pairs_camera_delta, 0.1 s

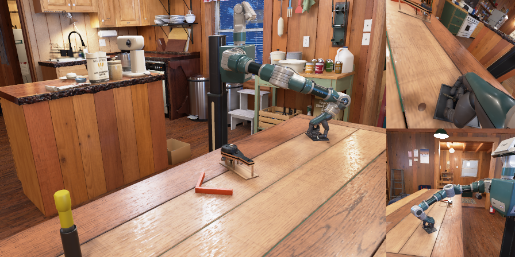R 626 53 1585, 1 99 14, -98 -2 19, 3, tips 18 34 106, 18 60 108, 6 44 74, -10 40 66, -21 40 59. Base. Camera 558, -4 -95 -30

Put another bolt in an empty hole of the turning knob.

position x=+1 y=+3 z=+1 grip=-3 thumb thumb_x=+0 thumb_y=+3 thumb_z=+0 index index_x=+1 index_y=-5 index_z=+0 middle middle_x=+0 middle_y=-1 middle_z=+0 ring ring_x=+0 ring_y=+0 ring_z=-1 little little_x=+0 little_y=+1 little_z=+0 | base forward=+0 left=+0 turn_left=+0.0
